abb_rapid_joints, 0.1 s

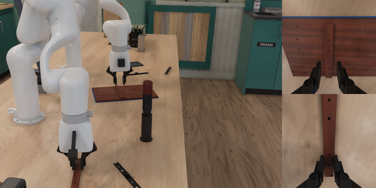R joints -4 23 -42 133 28 33 13, 364 -654 27, 0 0 -100, -98 -18 0, 20. L joints -7 21 53 127 -25 43 -9, 396 1 79, 0 0 -100, 95 32 0, 34. Camera 629 -1479 593, -8 93 -37, 100 9 2
T_ROB_R: MoveAbsJ [-3.7,22.5,-41.6,132.9,28.0,33.3,12.8], vmax, fine, tool0;
T_ROB_R: g_MoveTo 20.0;
T_ROB_L: MoveAbsJ [-7.2,21.4,52.7,126.6,-25.3,42.9,-8.7], vmax, fine, tool0;
T_ROB_L: g_MoveTo 34.1;

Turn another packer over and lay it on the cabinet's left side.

T_ROB_R: MoveAbsJ [-3.6,22.5,-41.7,132.9,27.9,33.3,12.9], vmax, fine, tool0;
T_ROB_R: g_MoveTo 0.1;
T_ROB_L: MoveAbsJ [-7.1,21.4,52.7,126.6,-25.3,42.9,-8.5], vmax, fine, tool0;
